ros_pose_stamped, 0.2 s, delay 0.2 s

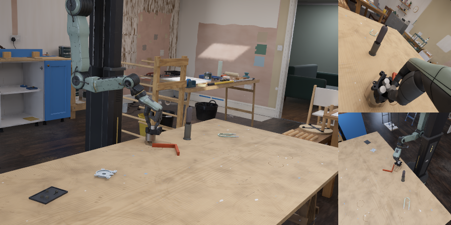R -71 461 109, 0 1 -100, -51 86 1, 5, tips 19 38 149, 21 72 150, 8 54 75, -14 52 67. Base. Camera 1361 1730 615, -76 -62 -22, -64 76 7
pose: {position: {x: -0.0711, y: 0.4609, z: 0.1090}, orientation: {x: 0.265, y: -0.964, z: -0.003, w: 0.000}}
gripper: {position: 0.0052}
thumb: {thumb_x: 0.0195, thumb_y: 0.0384, thumb_z: 0.1486}
index: {index_x: 0.0214, index_y: 0.0717, index_z: 0.1502}
middle: {middle_x: 0.0081, middle_y: 0.0537, middle_z: 0.0753}
ring: {ring_x: -0.0136, ring_y: 0.0515, ring_z: 0.0672}
base: {forward: 0.0000, left: 0.0000, turn_left: 0.000}

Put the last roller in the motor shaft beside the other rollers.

pose: {position: {x: -0.0693, y: 0.4595, z: 0.1062}, orientation: {x: 0.265, y: -0.964, z: -0.003, w: 0.000}}
gripper: {position: 0.0000}
thumb: {thumb_x: 0.0225, thumb_y: 0.0534, thumb_z: 0.1436}
index: {index_x: 0.0239, index_y: 0.0564, index_z: 0.1447}
middle: {middle_x: 0.0081, middle_y: 0.0537, middle_z: 0.0752}
ring: {ring_x: -0.0136, ring_y: 0.0516, ring_z: 0.0672}
